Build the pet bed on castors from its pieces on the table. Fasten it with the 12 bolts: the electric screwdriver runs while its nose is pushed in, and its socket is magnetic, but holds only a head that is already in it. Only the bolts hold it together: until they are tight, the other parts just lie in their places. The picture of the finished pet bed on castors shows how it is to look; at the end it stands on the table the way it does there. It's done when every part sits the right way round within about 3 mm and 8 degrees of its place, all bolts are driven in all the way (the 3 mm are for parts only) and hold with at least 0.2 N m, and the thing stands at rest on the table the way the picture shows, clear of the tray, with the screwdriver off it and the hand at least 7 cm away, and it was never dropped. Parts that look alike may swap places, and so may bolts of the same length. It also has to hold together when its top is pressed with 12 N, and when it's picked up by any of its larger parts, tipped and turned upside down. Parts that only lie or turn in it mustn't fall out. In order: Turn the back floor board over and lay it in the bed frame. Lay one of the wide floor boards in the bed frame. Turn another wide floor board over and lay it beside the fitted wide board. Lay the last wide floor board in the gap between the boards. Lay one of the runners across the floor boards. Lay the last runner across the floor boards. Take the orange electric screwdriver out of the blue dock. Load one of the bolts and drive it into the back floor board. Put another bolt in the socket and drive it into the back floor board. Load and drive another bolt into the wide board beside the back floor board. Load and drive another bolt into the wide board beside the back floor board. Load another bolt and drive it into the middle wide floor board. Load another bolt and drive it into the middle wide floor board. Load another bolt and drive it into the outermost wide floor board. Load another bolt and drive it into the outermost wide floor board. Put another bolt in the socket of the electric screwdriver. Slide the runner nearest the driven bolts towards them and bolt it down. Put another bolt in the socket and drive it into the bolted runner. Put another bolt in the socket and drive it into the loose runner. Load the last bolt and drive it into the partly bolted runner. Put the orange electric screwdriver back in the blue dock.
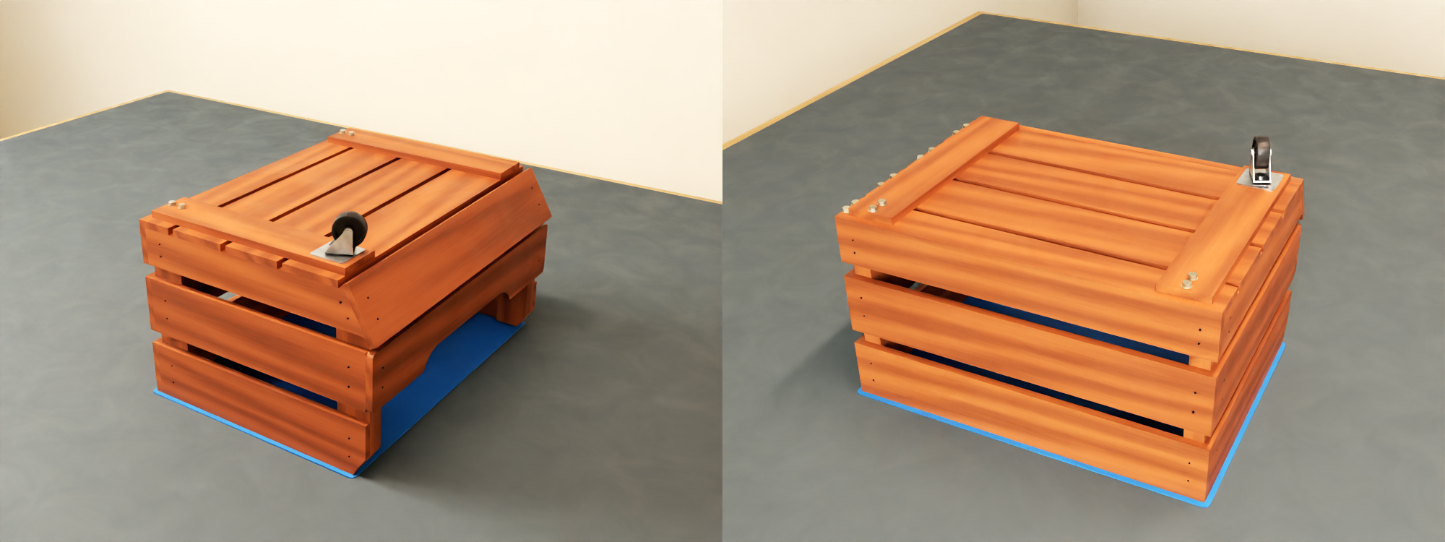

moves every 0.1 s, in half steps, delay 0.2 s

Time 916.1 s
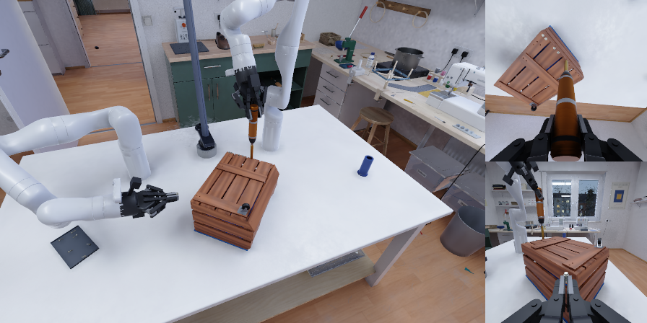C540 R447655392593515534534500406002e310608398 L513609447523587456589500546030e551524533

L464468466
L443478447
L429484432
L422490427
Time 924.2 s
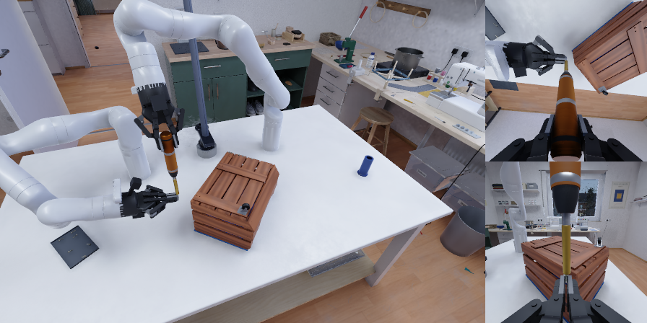C540 R447655391593515534534500406003e310608398 L450602392522587457588501547030e495550470

L500514500
L498512500
L498508502
hold
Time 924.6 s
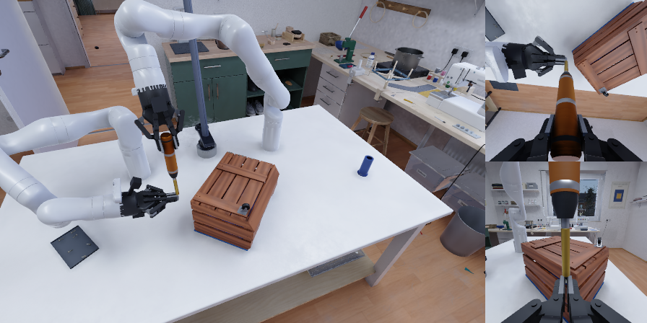C540 R447655392593515534534500406003e310607398 L450603392522588457588501547030e495550471

L498504498
L500498496
L498500496
hold
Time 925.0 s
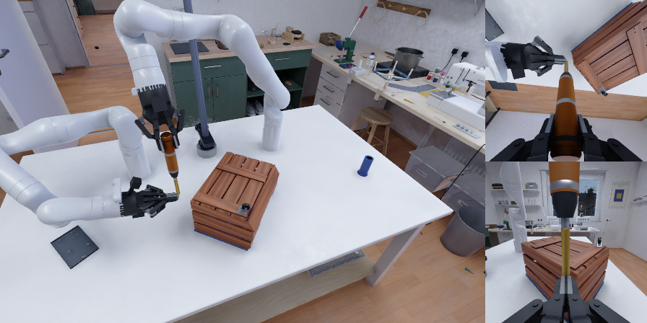C540 R447655392593515534534500406000e310607398 L451603392523588457588500547030e495550470

hold
hold
hold
hold
hold
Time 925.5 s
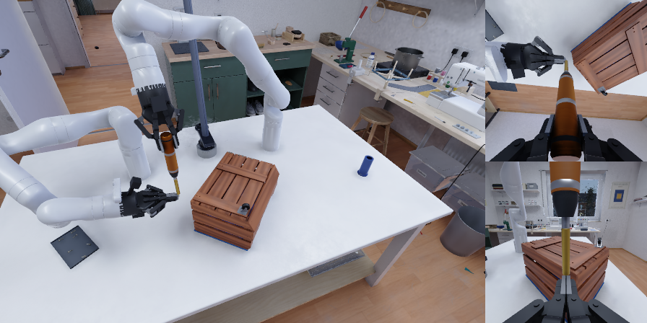C540 R447655392593515534534500406000e310607398 L450603392523588458588499547030e494551470

hold
hold
hold
hold
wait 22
